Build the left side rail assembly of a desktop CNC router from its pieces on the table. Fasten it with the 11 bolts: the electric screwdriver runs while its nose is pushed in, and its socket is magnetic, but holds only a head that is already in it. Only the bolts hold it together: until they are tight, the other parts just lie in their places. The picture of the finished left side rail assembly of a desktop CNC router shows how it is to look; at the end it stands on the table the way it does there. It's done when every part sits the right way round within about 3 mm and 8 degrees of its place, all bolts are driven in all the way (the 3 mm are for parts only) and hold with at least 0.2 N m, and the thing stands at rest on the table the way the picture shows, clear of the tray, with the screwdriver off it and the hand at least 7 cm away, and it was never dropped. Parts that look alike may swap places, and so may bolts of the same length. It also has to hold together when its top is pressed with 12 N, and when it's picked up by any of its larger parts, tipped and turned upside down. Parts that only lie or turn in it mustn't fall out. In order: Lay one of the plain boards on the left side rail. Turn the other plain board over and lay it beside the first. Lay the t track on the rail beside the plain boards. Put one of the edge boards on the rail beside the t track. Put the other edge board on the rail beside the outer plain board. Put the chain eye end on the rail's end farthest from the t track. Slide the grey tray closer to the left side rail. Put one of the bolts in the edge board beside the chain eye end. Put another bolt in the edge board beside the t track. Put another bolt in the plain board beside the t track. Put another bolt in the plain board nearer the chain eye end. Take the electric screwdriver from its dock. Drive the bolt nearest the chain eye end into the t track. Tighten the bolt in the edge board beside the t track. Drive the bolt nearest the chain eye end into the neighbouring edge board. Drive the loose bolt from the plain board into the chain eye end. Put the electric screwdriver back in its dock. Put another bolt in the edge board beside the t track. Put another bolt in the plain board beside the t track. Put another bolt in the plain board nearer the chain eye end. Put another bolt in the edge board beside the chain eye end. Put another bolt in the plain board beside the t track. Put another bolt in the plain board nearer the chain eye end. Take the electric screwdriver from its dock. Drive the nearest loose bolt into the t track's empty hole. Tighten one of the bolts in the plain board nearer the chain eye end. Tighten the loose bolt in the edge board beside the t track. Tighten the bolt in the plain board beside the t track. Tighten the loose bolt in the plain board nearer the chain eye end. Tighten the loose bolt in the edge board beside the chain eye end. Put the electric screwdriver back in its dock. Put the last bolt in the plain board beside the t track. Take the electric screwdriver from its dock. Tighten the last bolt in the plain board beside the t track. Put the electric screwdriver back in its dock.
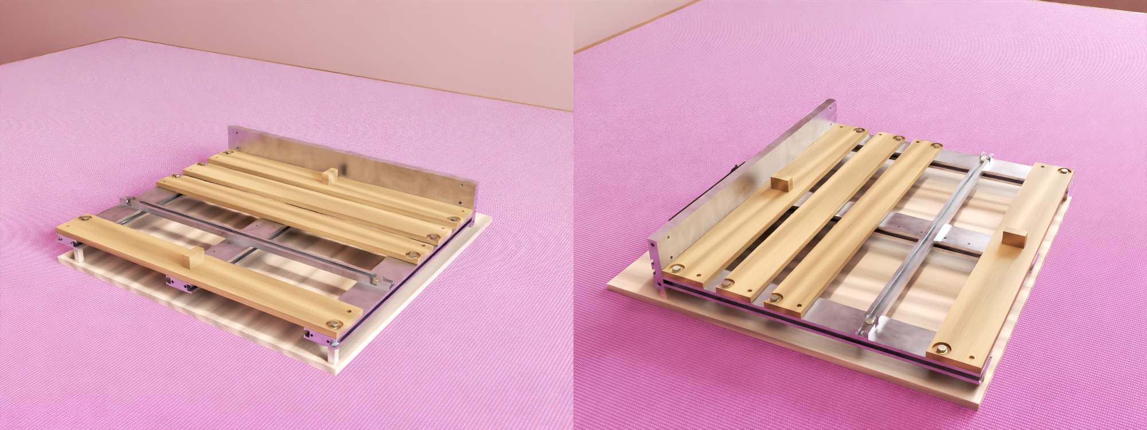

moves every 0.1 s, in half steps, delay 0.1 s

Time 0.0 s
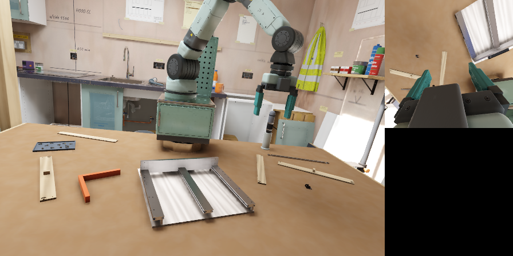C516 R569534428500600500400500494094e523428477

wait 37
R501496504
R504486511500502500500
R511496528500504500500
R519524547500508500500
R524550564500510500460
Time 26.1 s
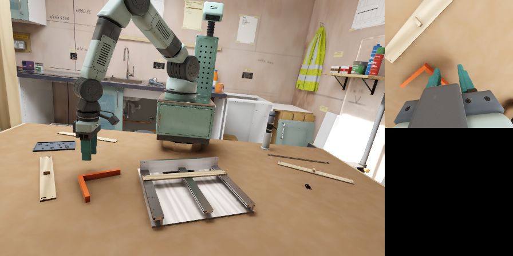C516 R417587429500600500491500600043e443454452

R417502570500508500500
R419504575500506500500
R419504577500506500500
R420502581500508500500
R425502584501506502500
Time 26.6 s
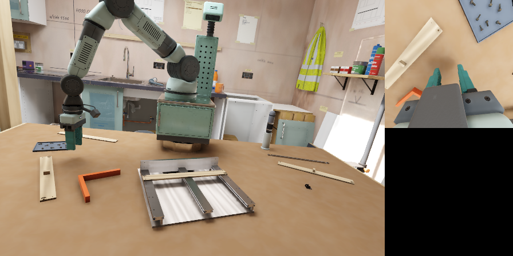C516 R394587449500600500498500600043e427456466

R426500586501506502500
R429502582500506500500
R428502585500506500500
R433502590500506500500
R438500590500506500500
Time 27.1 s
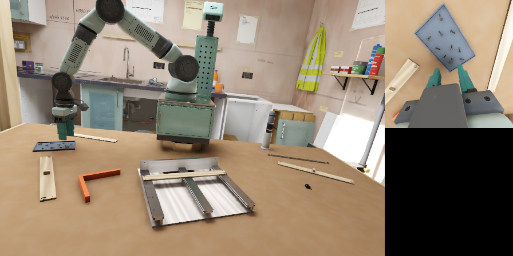C516 R375588472500600500504500600043e416459483

R440502592502506499500
R438504592500506500500
R436504593501506502500
R438506590501506502500
R440506585500506500500
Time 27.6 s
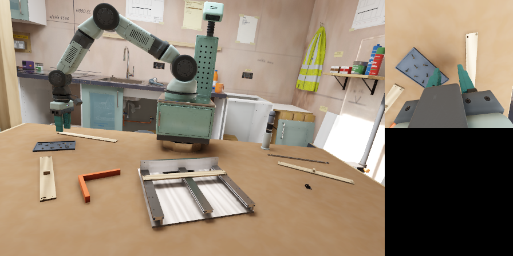C516 R358588496500600500509500600043e408464499

R448510577500506500500
R456518562
R468524545501504502500
R482528524
R490526509
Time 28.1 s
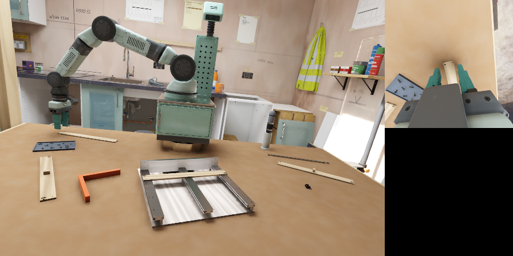C516 R346593513500600500514500599043e403474511

R496514501500500500500
hold
hold
R500500500
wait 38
R500502500
R499506498
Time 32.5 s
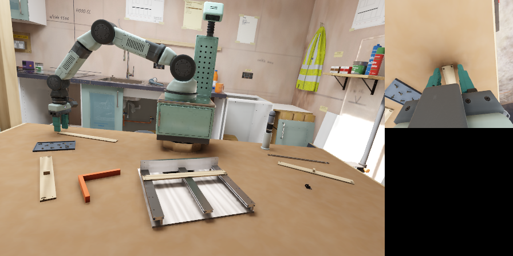C516 R346596513500600500514500599043e401477512

R497510497
R496512495500498500500
R499512496
R501512498
R500512500
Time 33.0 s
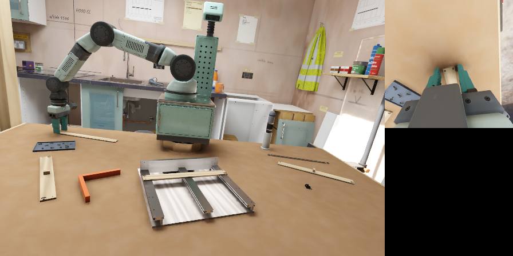C516 R345598513500600500513500599043e401480511

R500512500
hold
hold
R500500500
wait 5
R500500500500500500497
hold
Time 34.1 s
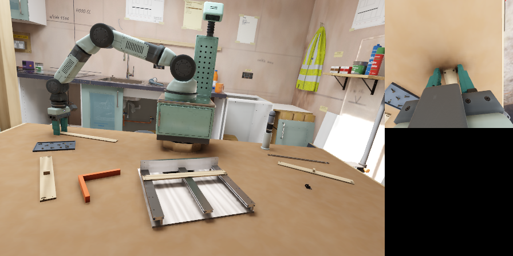C516 R345600513500600500513500599043e400481511

R501502502
R501502502500500500497
hold
R500500500500500500497
hold
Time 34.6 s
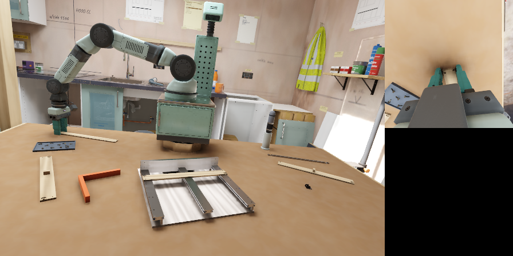C516 R345600513500600500513500599037e400481511

R500500500500500500497
hold
R500500500500500500497
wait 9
R500492500
R500476500501502502500
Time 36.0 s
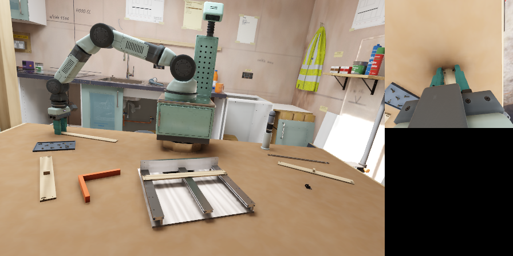C516 R345600513500600500513500599030e400481511

R500454500503502510500
R501434502504500520500
R501420502504500528500
R502410501504500534500
R504400499505502538500
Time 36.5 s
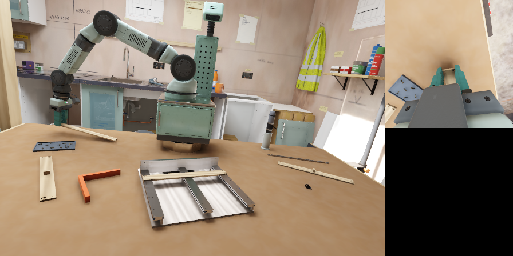C516 R345587513487599502514499599030e406466509

R505400496506502540500
R506402492507502542500
R507402496507504544500
R509398495508504546500
R511402496508504548500
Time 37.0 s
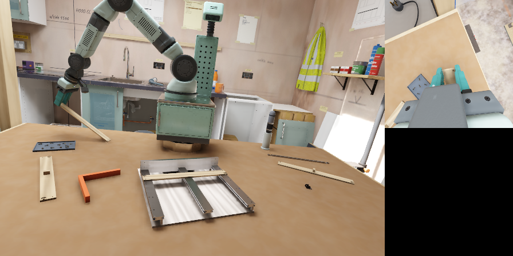C516 R347560512450586508516500599030e423442502

R511406495509506550500
R511410495510506551500
R511422496511506551500
R511432496511508551500
R513444496514510552500
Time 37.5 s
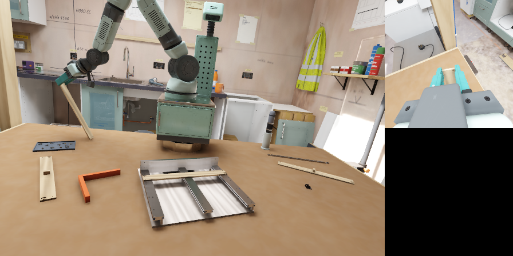C516 R350535511418554517520501598030e438433489

R515460495514510552500
R515476493513510550500
R517490493515510548500e456574438
R517498493515508541500
R515504493511508536500
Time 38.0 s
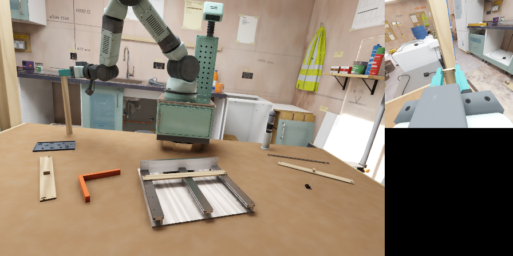C516 R354525509405509528528500596030e433443474

R511506495509506531500
R508504498508506520500
R503506497506504513500
R501512498
R502516499
